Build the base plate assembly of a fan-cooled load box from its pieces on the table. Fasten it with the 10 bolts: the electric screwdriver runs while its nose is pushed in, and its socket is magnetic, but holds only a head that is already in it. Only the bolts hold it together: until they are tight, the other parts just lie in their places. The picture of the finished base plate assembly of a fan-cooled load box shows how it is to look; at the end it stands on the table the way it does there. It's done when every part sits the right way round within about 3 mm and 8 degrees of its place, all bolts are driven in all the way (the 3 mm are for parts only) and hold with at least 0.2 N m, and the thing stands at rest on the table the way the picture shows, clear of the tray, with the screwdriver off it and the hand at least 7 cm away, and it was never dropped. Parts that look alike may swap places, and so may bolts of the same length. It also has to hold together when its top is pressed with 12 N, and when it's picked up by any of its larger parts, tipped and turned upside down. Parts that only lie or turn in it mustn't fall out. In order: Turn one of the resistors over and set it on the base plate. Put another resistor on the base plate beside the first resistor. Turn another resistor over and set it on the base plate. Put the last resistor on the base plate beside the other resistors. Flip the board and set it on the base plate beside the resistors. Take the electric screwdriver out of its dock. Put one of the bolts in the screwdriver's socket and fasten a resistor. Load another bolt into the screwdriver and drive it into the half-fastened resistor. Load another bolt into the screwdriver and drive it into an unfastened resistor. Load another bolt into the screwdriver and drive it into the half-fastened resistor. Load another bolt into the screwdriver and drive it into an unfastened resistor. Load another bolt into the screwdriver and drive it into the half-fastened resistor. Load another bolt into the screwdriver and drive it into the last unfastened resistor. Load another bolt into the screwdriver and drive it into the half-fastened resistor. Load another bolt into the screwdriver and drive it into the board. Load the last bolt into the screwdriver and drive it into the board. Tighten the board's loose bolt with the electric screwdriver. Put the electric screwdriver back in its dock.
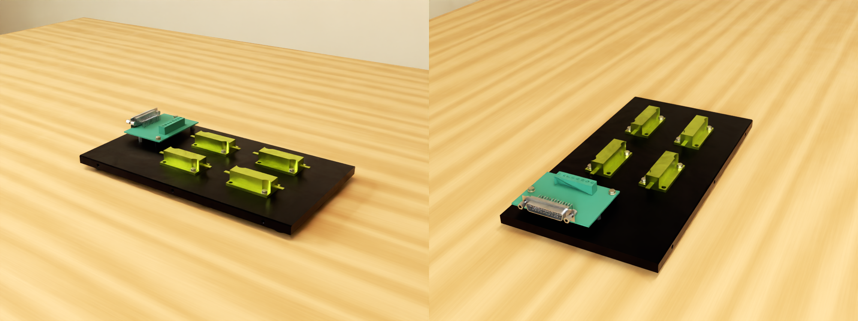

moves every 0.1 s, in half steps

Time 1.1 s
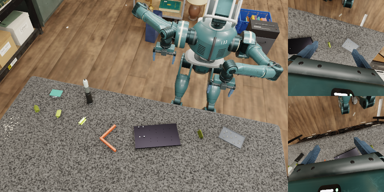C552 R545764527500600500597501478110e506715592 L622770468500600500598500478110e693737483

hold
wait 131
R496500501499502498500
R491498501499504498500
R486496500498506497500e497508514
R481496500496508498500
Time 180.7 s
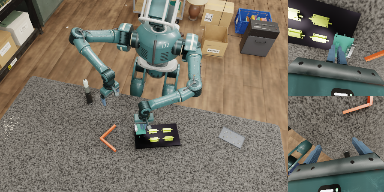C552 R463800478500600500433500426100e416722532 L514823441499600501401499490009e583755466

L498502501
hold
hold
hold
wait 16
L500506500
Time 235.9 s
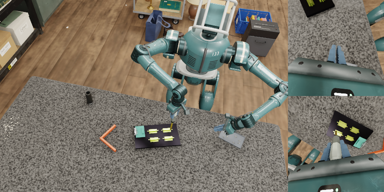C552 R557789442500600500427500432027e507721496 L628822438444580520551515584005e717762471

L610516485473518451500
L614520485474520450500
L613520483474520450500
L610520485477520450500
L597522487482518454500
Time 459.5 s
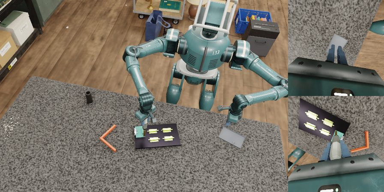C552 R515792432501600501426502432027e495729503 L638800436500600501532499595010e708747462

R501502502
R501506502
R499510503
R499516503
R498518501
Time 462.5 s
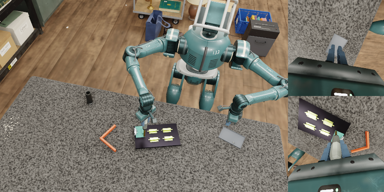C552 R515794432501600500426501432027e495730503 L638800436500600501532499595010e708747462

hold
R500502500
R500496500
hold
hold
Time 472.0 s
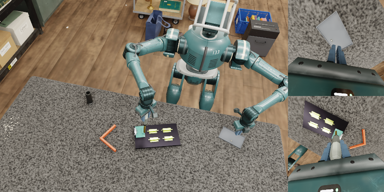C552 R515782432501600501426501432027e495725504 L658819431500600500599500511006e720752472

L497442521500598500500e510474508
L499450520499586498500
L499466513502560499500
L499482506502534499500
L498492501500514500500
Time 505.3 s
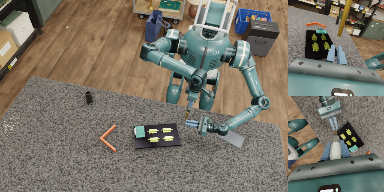C552 R577764446501600501462501407027e518713491 L579813445408521533533499594010e693789467

R451490513 L534504490504498488503
R424486519 L537510490506496472495
R407484523 L521514496510490453500
R401484524 L502518506513484436500
R402486526 L494520509514478426500e472386439
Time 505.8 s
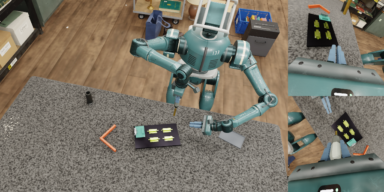C552 R557761451501600501462501407027e503714502 L585816444417548529523482596005e697775461

R408486527 L494520509513474425500
R407486525e450508559 L496518508508470425500
R402484526 L497516507504464426500
R402484526 L498514504499458426500
R409486522 L499514503495456427500
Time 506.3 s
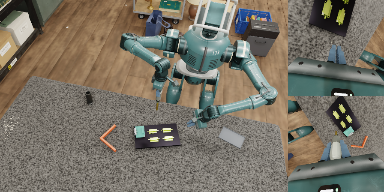C552 R531757458501600501462501407027e489718518 L584821446459590514478475594005e677746449

R427486517 L499518503490458434500
R448488512 L499522506488464446500
R471492507 L497526507492474462500
R489498502 L498526504495486482500
L499520503498494494500
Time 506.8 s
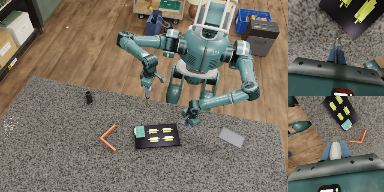C552 R519755461501600501462501407027e485721524 L584827447499600501447499585005e652739449

hold
hold
L500500500500502500500
hold
hold
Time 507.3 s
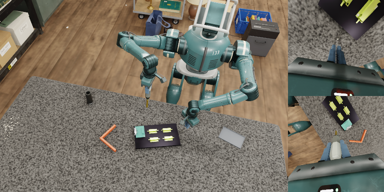C552 R519755461501600501462501407027e485721524 L584828447499600501447499584005e651739449

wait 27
L500500500500504500500
L499500498500518500500
L497500499500538500500
L494498499500564500500e494500502
Re502494503 L493498497500588500500
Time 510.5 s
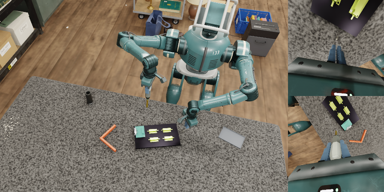C552 R519755461501600501462501407027e485721524 L583828447500600501472499596005e651740449

L492498496500600500500
R500496500 L493500497500602500500
L493500497500602500500
L493498497500604500500
L492498498500604500500
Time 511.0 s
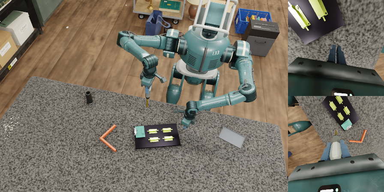C552 R519755461501600501462501407027e485720525 L581828446501600501561499579005e650743449

L492500498500602500500
L493500497500602500500
L494500499500604500500e496502501
L493498500500604500500
L492498498500604500500
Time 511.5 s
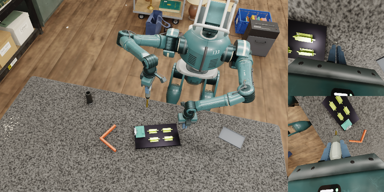C552 R519755461501600501462501407027e485719525 L579828446501600500600499495005e648744449

L493502497500604500500
L494500494500602500500
L492500496500600500500
L493504497500594500500
L494518499500572500500
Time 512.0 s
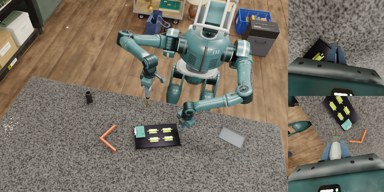C552 R519755461501600501462501407027e485719525 L577828445501600499556499417005e647747449

L496530501500548500500
L498532501500524500500
L500528500
hold
L500504500
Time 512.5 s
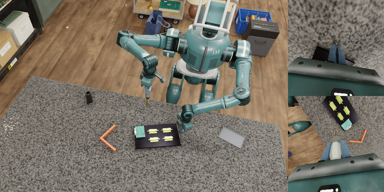C552 R519755461501600501462501407027e485719525 L577835445501600500536499407005e646751450

hold
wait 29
L500504500501498502500
L501508502501494502500
L501510502
L499512503
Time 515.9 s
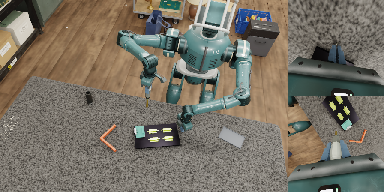C552 R519755461501600501462501407027e485719525 L577836445500600500539500408005e646752450

L499512503
L500512500
L502510499
L502508499
L500506500
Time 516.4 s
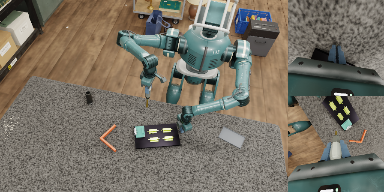C552 R519755461501600501462501407027e485719525 L577839445500600500539500408005e645754450

L499506498
L500504500
hold
L501504502
L500500500
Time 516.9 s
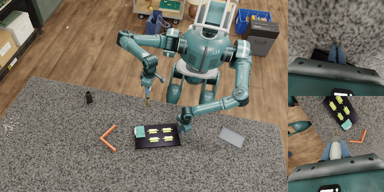C552 R519755461501600501462501407027e485719525 L576840445500600500539500408005e645754450

hold
hold
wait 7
L500500500500500500497
hold
hold
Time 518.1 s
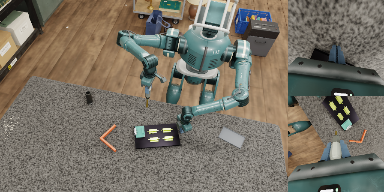C552 R519755461501600501462501407027e485719525 L576840445500600500539500408002e645754450

hold
L501494502
L498482501500500500504
L500468500501494504500
L501456502503484508500
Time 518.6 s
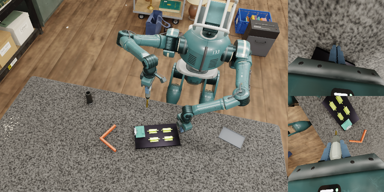C552 R519755461501600501462501407027e485719525 L576837445499600500539500408002e646752450

L504456499508470516500
L509468499516448525500
L512480500525432531500
L513486498532426534500
L515486497536426534500
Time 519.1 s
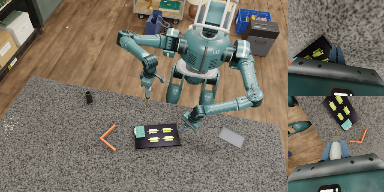C552 R519755461501600501462501407027e485719525 L578829445477597509572523435002e665753448

L515484497543428532500
L512482497548430529500
L512482497554434527500e570532519
L512482497560438525500
L515480497563442523500
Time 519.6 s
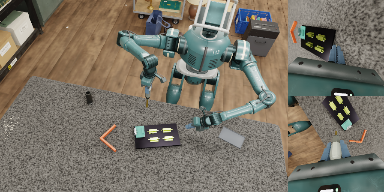C552 R519755461501600501462501408027e485719525 L582823444439576523579559516002e685762452

L517476496568446523500
L517476496572450522500
L517478493575456520500
L518478495579462518500
L513480498578468516500
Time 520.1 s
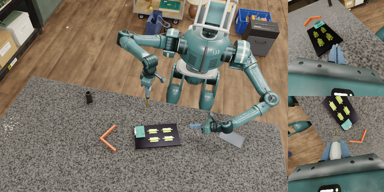C552 R519755461501600501462501407027e485719525 L586818442417547531551540576002e697774461

L506480501572474515500
L490484507556482513500e496524512
L470492513534490509500
L458498516517496503500
L464500514
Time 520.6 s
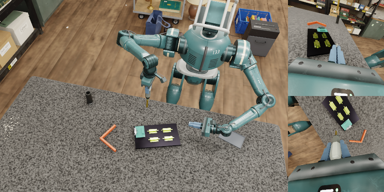C552 R519755461501600501462501407027e485719525 L582814444408521533533499594002e695780463

L477500508
L489500505
hold
L500500500
hold
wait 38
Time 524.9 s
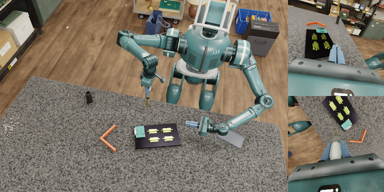C552 R519755461501600501462501407027e485719525 L579814445408521533533499594002e693781463

R511498498
R524498494
R549500487
R572500482
R586500477500506500500
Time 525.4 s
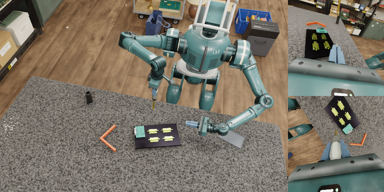C552 R531756457501600501462501408027e488717519 L579814445408521533533499594002e693781463

R589502475500514500500
R592510476500530500500e546476450
R597518477499548498500
R598520478499558498500
R597522477500562500500
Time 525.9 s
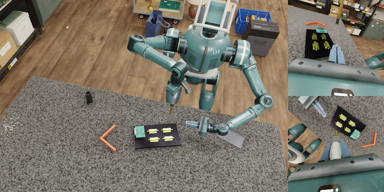C552 R556760451501600501430501429027e501711505 L579814445408521533533499594002e693781463

R594522476500566500500e567478453
R592522476500566500500
R579522479498558501500
R567524482498548501500
R544520488499534498500
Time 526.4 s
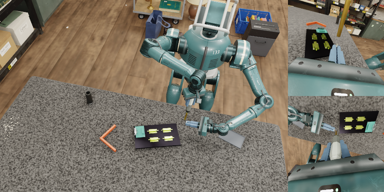C552 R578767446500600500404500473027e519708493 L579814445408521533533499594002e693781463

R523516495499518498500
R506510498
hold
hold
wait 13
R498506504
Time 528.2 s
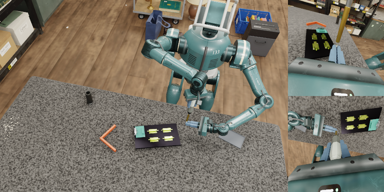C552 R579768445501600500402501478027e521708492 L579814445408521533533499594002e693781463

R494512506
R496512505
R499506503
R503502501 L500498500
R504502499
